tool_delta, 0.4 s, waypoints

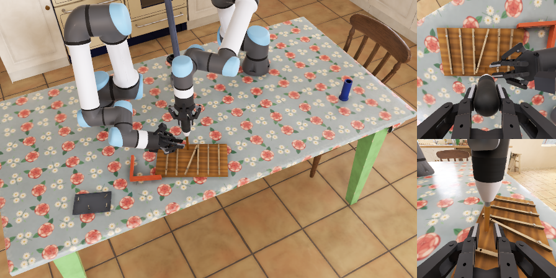R -150 1323 1204, 88 41 24, 26 -1 -97, 26. L -111 1199 1212, 0 100 -4, -100 0 -1, 35. Camera 2151, -1 73 68, 100 1 0

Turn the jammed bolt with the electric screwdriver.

R500500500 L500500500500500500490
